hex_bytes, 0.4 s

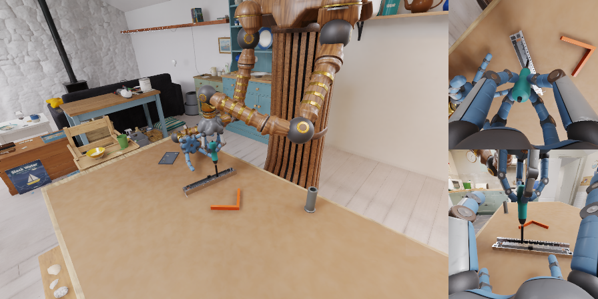R -168 598 1059, 64 -1 -77, -54 71 -45, 195, tips 0 -110 179, 146 0 157, 0 110 179, -146 0 158. L -94 530 970, -1 99 12, 82 7 -56, 29, tips 0 24 177, 25 0 179, 2 -25 179, -23 -1 175. Base. Camera 737, -4 49 87, 100 7 0

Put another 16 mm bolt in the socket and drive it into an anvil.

800800800800800800000800800800800800800800800800800800800800800800800800800EDB800800800800800800800800800800800800800800800
